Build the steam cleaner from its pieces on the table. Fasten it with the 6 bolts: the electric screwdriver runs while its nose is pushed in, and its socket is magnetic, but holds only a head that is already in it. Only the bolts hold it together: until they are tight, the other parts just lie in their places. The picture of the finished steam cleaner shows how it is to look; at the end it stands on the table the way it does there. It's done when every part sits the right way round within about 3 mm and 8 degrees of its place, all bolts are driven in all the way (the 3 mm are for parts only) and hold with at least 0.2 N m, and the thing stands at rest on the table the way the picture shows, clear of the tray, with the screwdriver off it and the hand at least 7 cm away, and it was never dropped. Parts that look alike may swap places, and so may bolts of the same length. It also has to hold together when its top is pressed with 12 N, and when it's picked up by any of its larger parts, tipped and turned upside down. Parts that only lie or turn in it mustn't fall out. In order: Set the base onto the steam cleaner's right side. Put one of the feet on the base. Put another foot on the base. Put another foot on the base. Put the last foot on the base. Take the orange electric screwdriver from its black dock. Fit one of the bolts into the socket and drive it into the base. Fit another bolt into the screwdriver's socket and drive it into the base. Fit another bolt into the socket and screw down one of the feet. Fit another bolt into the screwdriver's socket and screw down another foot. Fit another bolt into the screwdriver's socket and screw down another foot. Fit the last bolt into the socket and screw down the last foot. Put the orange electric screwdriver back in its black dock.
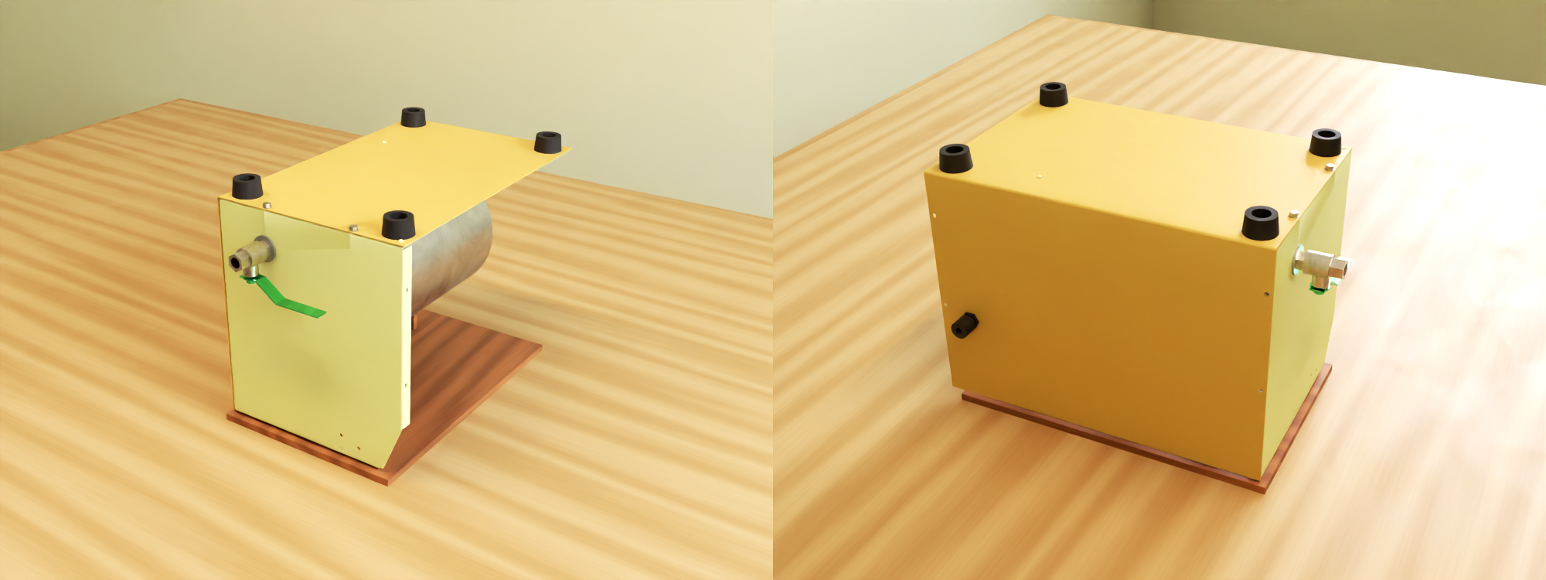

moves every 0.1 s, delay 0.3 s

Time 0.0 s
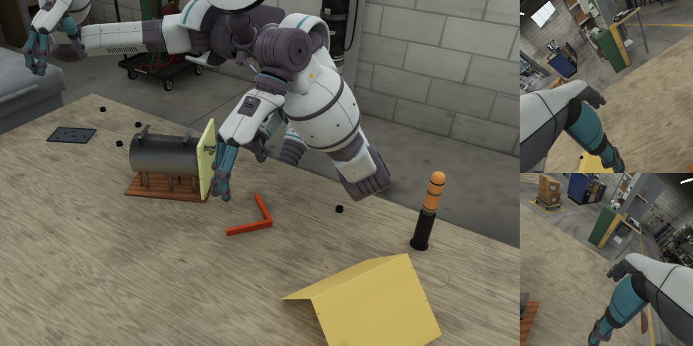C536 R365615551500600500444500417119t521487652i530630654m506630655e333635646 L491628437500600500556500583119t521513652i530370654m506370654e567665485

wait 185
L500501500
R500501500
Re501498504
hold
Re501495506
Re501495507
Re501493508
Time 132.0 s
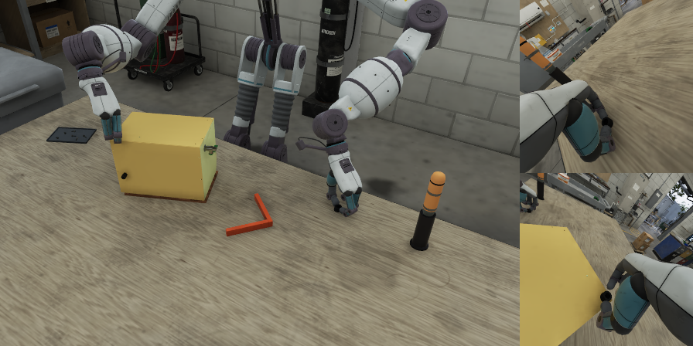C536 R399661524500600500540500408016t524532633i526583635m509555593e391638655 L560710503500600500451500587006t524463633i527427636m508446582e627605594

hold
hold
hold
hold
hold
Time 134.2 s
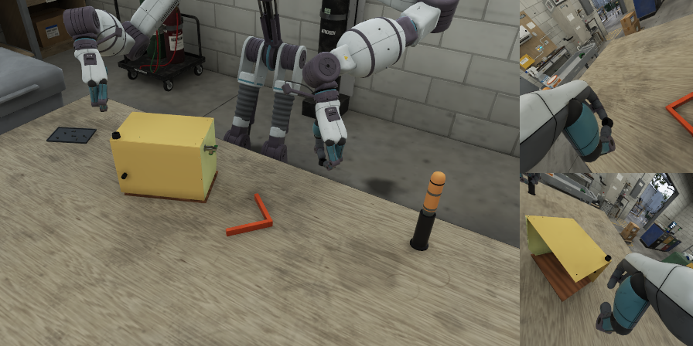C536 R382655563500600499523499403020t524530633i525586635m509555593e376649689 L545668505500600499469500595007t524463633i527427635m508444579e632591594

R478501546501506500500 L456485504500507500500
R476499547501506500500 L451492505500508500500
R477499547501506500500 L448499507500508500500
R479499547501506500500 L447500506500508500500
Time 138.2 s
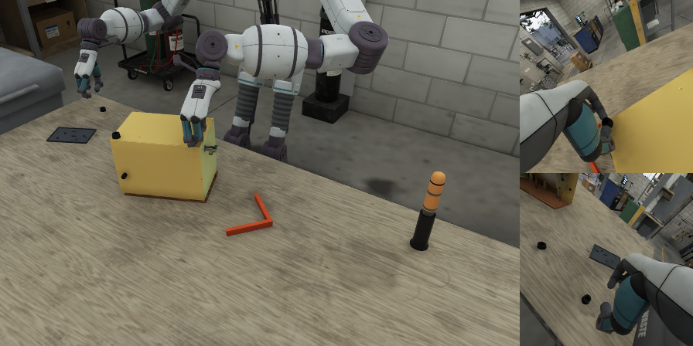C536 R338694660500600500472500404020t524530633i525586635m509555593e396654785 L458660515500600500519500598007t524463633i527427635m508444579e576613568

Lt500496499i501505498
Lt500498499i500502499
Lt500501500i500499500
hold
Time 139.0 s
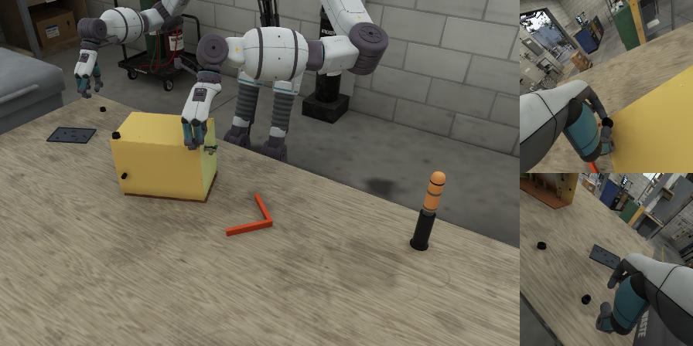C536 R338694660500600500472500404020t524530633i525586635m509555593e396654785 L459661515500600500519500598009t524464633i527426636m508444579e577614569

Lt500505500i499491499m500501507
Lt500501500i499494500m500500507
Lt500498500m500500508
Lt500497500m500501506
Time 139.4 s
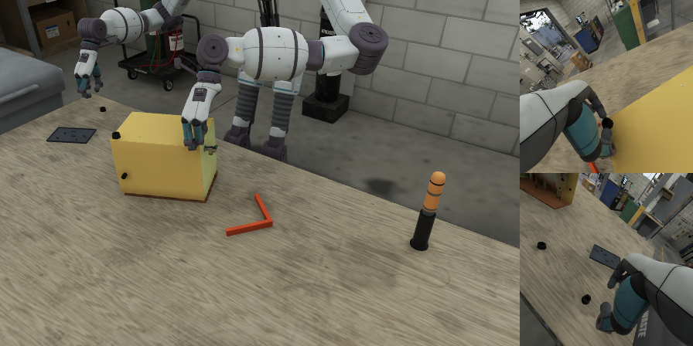C536 R338694660500600500472500404020t524530633i525586635m509555593e396654785 L459661515500600500519500598017t524469633i526420635m508445581e577614569

Lm500501505
hold
Lm500500502
hold
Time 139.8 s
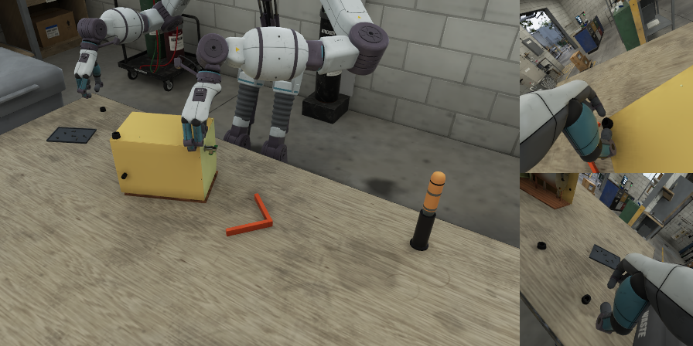C536 R338694660500600500472500404020t524530633i525586635m509555593e396654785 L459661515500600500519500598017t524468633i525416635m508446590e577614569

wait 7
R502503500
R505509499
R508516498
R511522497e512510497
R512524497
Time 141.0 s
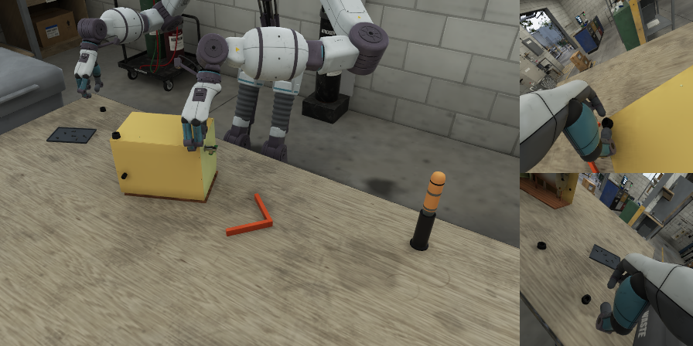C536 R338694660500600500472500404020t524530633i525586635m509555593e396654785 L459661515500600500519500598016t524467633i525416635m508446593e577614569

R510522497
R507518498
R504515499
R501510500
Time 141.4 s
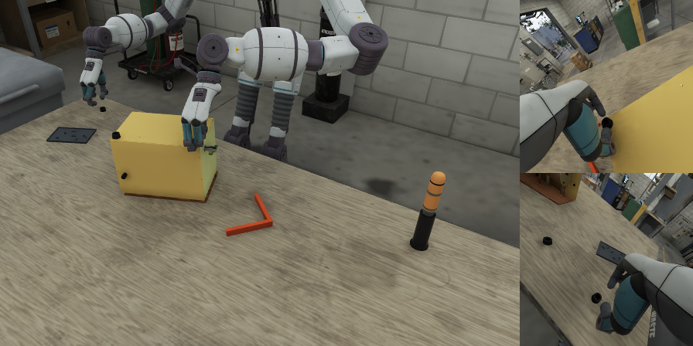C536 R343704659500600500472500404020t524530633i525586635m509555593e402658784 L459661515500600500519500598016t524467633i525416635m508446593e577614569

R499506501
R499504501
R500502500
hold
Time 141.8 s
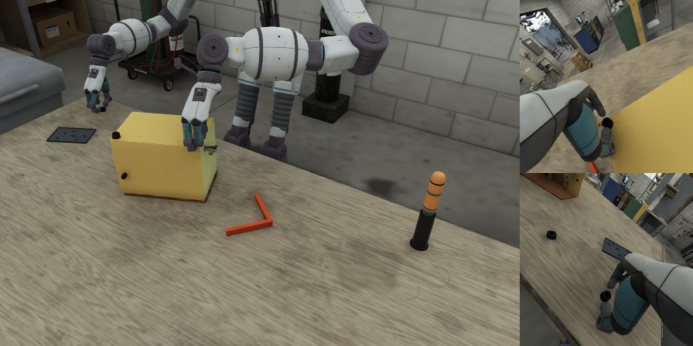C536 R345709659500600500472500404020t524530633i525586635m509555593e403659783 L459661515500600500519500598016t524467633i525416635m508446593e577614569

Rt500502500i500498500
Rt500505500i501495500
Rt500509500i501492500
Rt500510500i501490500
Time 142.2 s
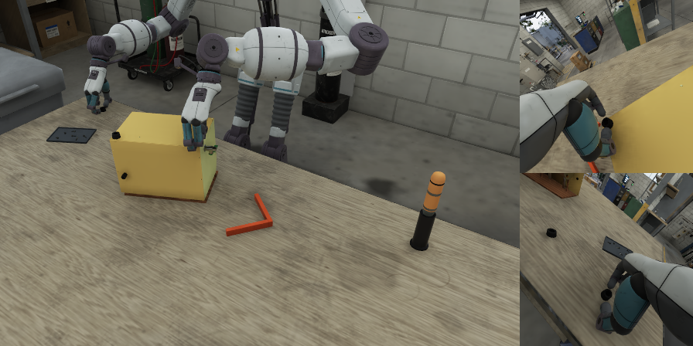C536 R344710659500600500472500404020t524530633i525586635m509555593e404659783 L459661515500600500519500598016t524467633i525416635m508446593e577614569

Rt500508500i501495500
Rt500503500i500498500
Rt500494499i500498499
Rt501496498i501496498m500500497
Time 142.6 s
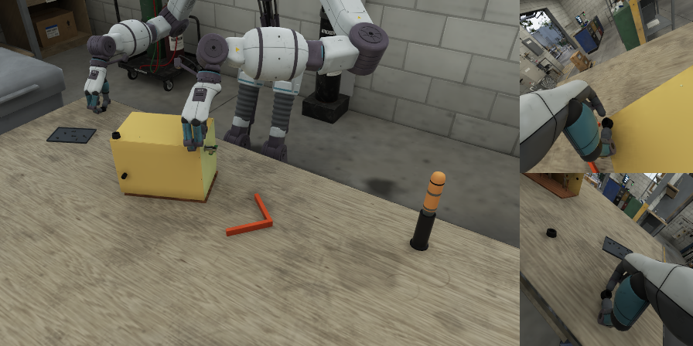C536 R344710659500600500472500404006t524539634i526577636m509555593e404659783 L459661515500600500519500598016t524467633i525416635m508446593e577614569

Rt501499497i501495497m500499496
Rt500502498m500500496
Rt500504499i501496499m500500496
Rm500500496
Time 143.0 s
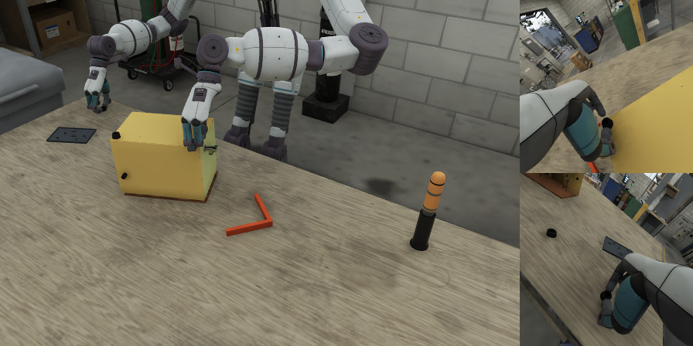C536 R344710659500600500472500404009t525536633i527575635m509555591e404659783 L459661515500600500519500598016t524467633i525416635m508446593e577614569

Ri500495499m500500496
Rt500504499i500494499m500500496
Rt500505499m500500496
Ri501494498m500500496
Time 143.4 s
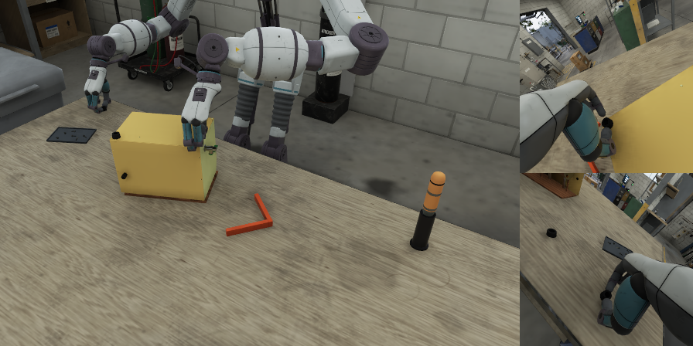C536 R344710659500600500472500404006t525537632i527574635m509554585e404659783 L459661515500600500519500598016t524467633i525416635m508446593e577614569

hold
Rm500501498
hold
Rm500501499
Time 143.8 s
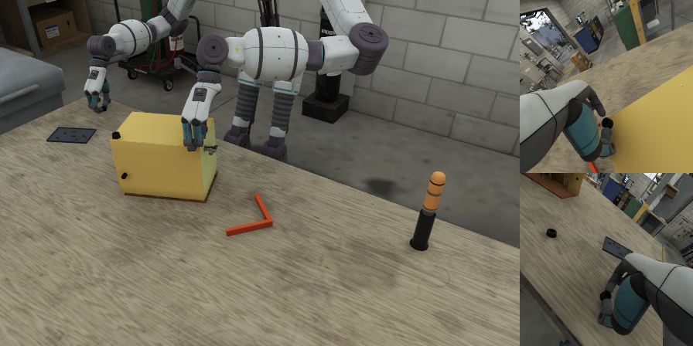C536 R344710659500600500472500404006t524537633i527573635m509555580e404659783 L459661515500600500519500598016t524467633i525416635m508446593e577614569

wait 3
R500497500 L501495500
R500491499 L503485500e502491497
R501481497500499500500 L512481497501504500500
R503469494500497500500e488494497 L530487491502511501500
R506460490500495500500 L547497487504515502500
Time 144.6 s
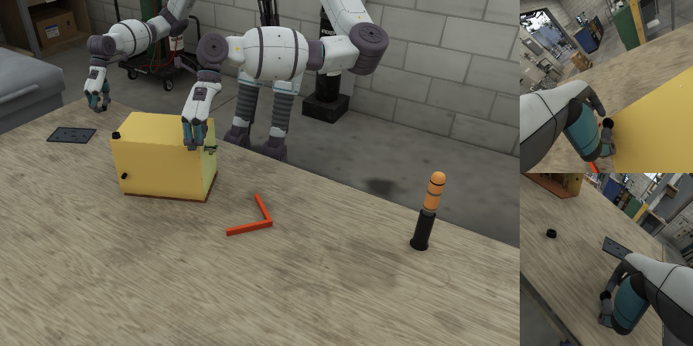C536 R344708659500600500472500404007t524537633i527573635m509556579e403659784 L459659515500600500519500598016t524467633i525416635m508446593e577612568

R509453485500494500500 L554499485503516502500
R511452483501493499500 L554499486501516503500
R511452483501493499500e472488486 L552500487500516503500e551478521
R511450483500493499500 L552500488498515502500
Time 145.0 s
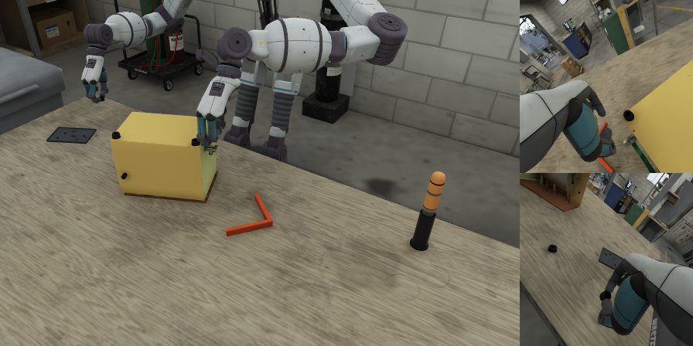C536 R346695655500600499477499403007t524537633i527573635m509556579e399657783 L473655511499600503534497594016t524467633i525416635m508446593e590607571

R511448482500493499500 L553499488496513502500
R512450481500493500500 L555500489494512501500
R513454479500493500500e471488474 L554499489492512501500
R515461475501493499500 L553500490491511500500
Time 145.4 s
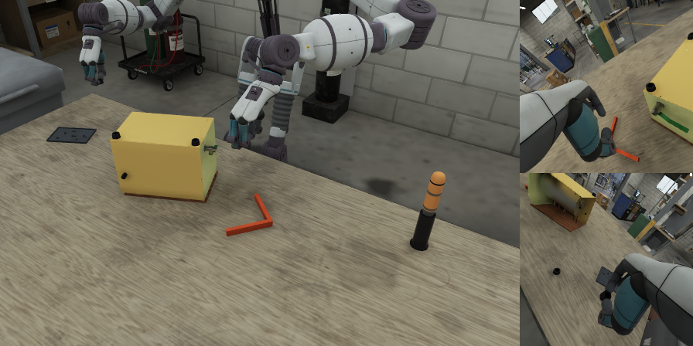C536 R351673648500600499487500401007t524537633i527573635m509556579e387651778 L495655506497600501555500583016t524467633i525416635m508446593e611599579

R518469471500493499500 L551500489489510498500
R520478466500493499500 L550500488487509497500
R524489462500492499500e488503457 L550500488486509496500
R527495457500493500500 L551500488486508495500
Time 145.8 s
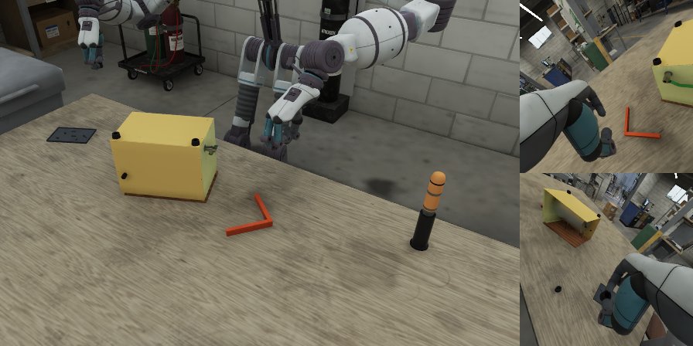C536 R357655638500600500497500400007t524537633i527573635m509556579e374646767 L518655500497599489569510572016t524467633i525416635m508446593e628590590

R530499455499493500500 L551501489485508493500
R530500454499493500500 L551502490484507492500
R528500453500493500500e504510447 L550502491483506490500
R526500457500494499500 L546502492483506490500
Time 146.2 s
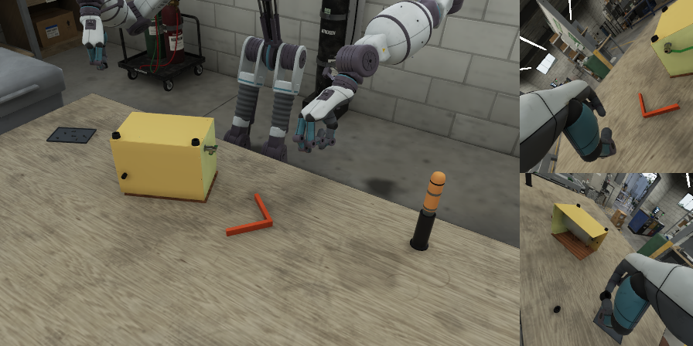C536 R368650621500600501508501400007t524537633i527573635m509556579e368646749 L540654494501595468578519559016t524467633i525416635m508446593e640580600

R522500465499495500500t501505498 L538502494486505491500
R519500472499495500500 L532501495488504491500
R518500474499496500500 L529499495489503491500
R516500476499496500500 L527500495490503492500
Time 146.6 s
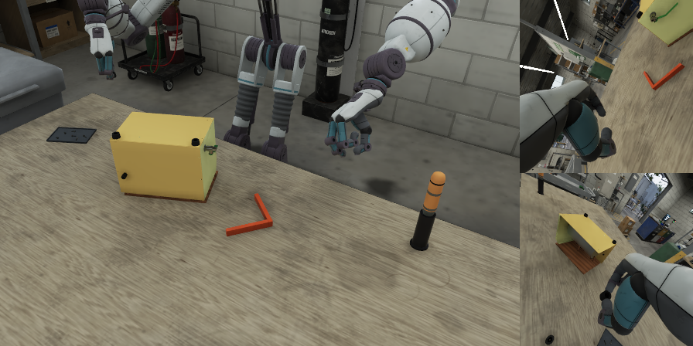C536 R380650602501600501518501402007t524537633i527573635m509556579e368649727 L561654489509583445586521546016t524467633i525416635m508446593e647571608

R514500478499496500500 L525502495490503492500
R513500478499497500500 L525502495490502492500
R513500478500497500500 L525501495490502492500
R514499477500496500500 L526501495490503491500
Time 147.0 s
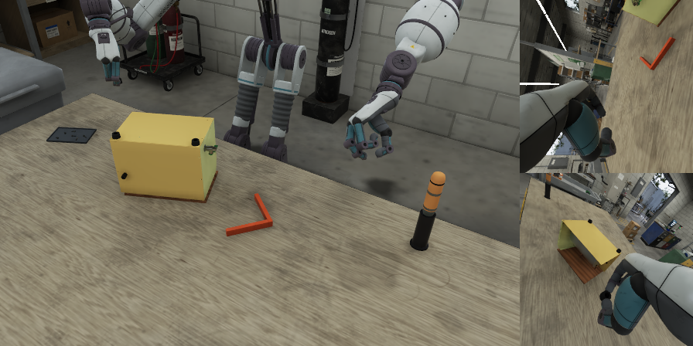C536 R387650591500600501525501403007t524537633i527573635m509556579e370650714 L573654486515572432591517538016t524467633i525416635m508446593e649566612

R515499475499496500500 L528502495489503490500
R516500473499496500500 L529503495488502489500e504504508
R519500469500496500500e512500468 L528503495488502489500
R525502463500494500500 L525504496489503490500e502503504
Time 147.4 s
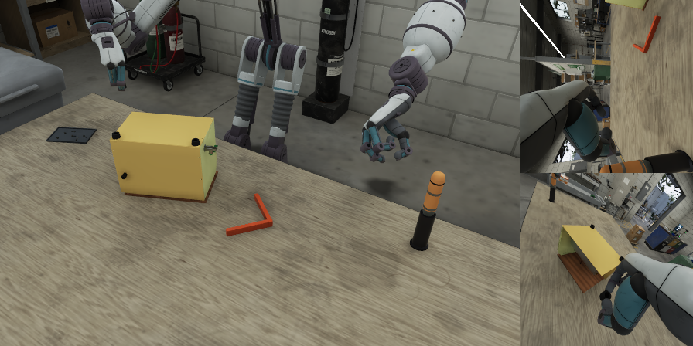C536 R393650581500600501530501405007t524537633i527573635m509556579e372650703 L585654484521559422594510533016t524467633i525416635m508446593e651565615

R525491460498494500500e516487463 L519492494490502493500
R523513472502495499500 L509513502e500505500
R511493478498497501500e508490483 L501494497498500499500
hold
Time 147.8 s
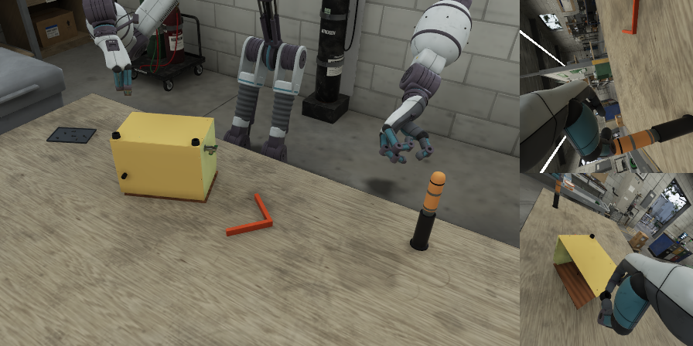C536 R402649566500600500537500407007t524537633i527573635m509556579e376649688 L597654481526541412596502529016t524467633i525416635m508446593e653565618

hold
R500507503
hold
hold
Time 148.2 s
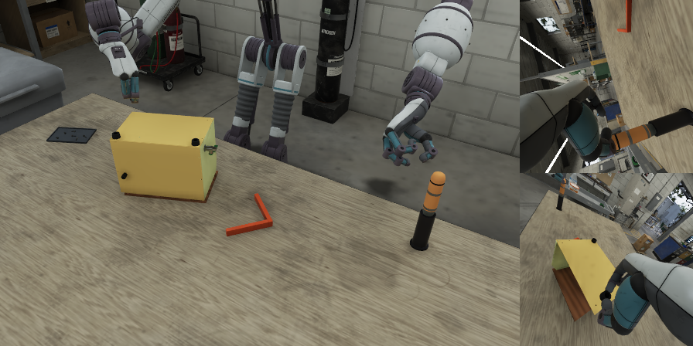C536 R406648558500600500541500409007t524537633i527573635m509556579e380647679 L598653480526539411596501528016t524467633i525416635m508446593e653565618

hold
hold
hold
hold
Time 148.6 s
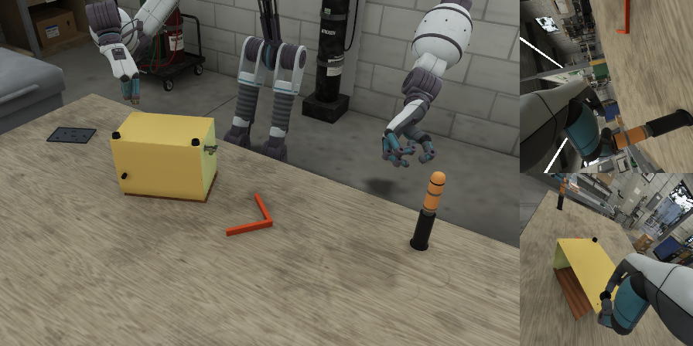C536 R406650559500600500541500409007t524537633i527573635m509556579e380648680 L598654481526539412596500528016t524467633i525416635m508446593e652566618

hold
R500502500t501505499i501494497
R499507500
R498512499
R497518498i501495497
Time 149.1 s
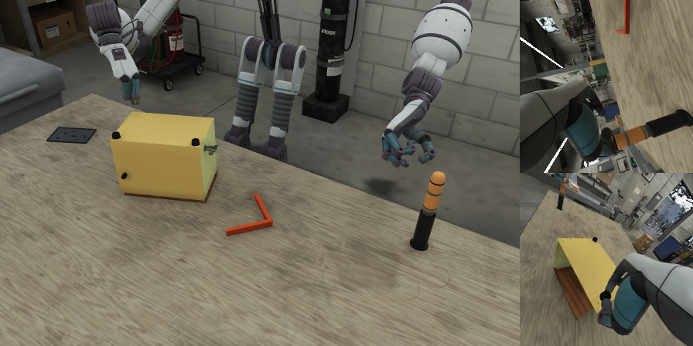C536 R406650559500600500541500409007t524537633i527573635m509556579e381648680 L598654481526539412596500528016t524467633i525416635m508446593e652566618

R497520497t501506498
R498517498
R500512500
R500508501
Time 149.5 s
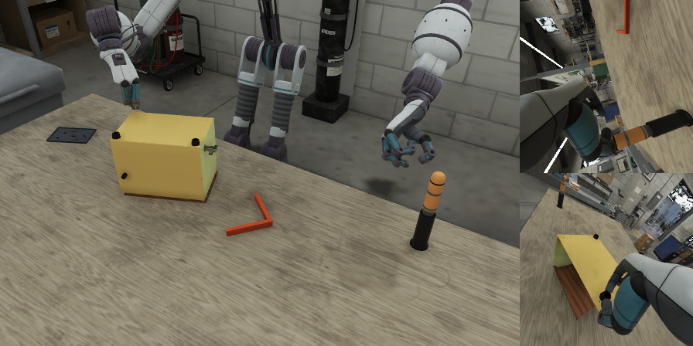C536 R405655558500600500541500409007t525537633i527572635m509556579e381650681 L598654481526539412596500528016t524467633i525416635m508446593e652566618

hold
R499501500
Rt501504499i501496499
Rt500501500i500499500
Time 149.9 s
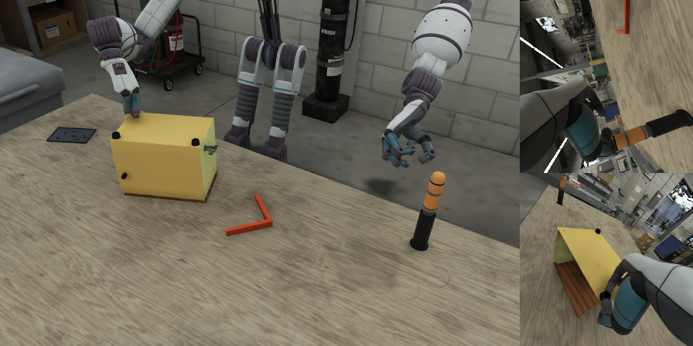C536 R405661558500600500541500409007t525537633i527573635m509556579e382651683 L598654481526539412596500528016t524467633i525416635m508446593e652566618

Rt500499500i500501500
hold
Rt500499500i500501500
Rt500499500i500501500
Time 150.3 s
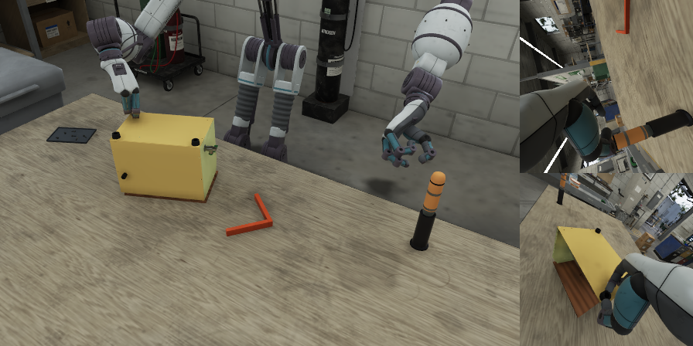C536 R405661558500600500541500409009t525536634i527574635m509556579e382651683 L598654481526539412596500528016t524467633i525416635m508446593e652566618

Rt500496500i499504500
Rt500492501i499510499m500499505
Rt500495500i499508500m500500507
Rt499500499m500500507
Rt500504499m500500507
Rm500499506
Rt500502500m500499505
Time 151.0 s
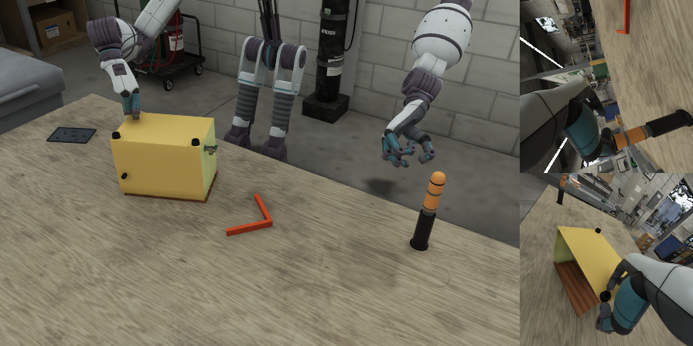C536 R405661558500600500541500409020t525529634i526583635m509555583e382651683 L598654481526539412596500528016t524467633i525416635m508446593e652566618

hold
hold
hold
hold
